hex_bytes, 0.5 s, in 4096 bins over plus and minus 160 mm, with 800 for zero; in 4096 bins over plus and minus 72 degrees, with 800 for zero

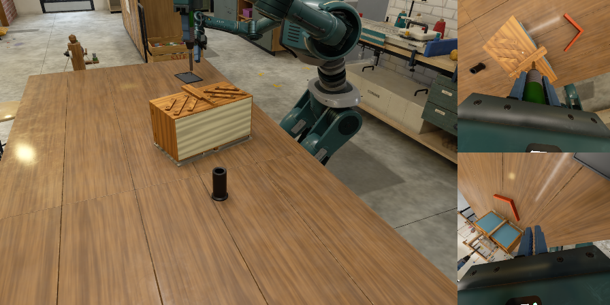R -147 472 1580, 1 73 -69, 35 64 68, 6. L -125 248 1094, 0 100 0, 24 0 97, 31. Base. Camera 1373, 0 53 85, 100 0 0

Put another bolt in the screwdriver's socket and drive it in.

9C29BD76B6F08F1C03ED07D445C889800800800FC8800800800
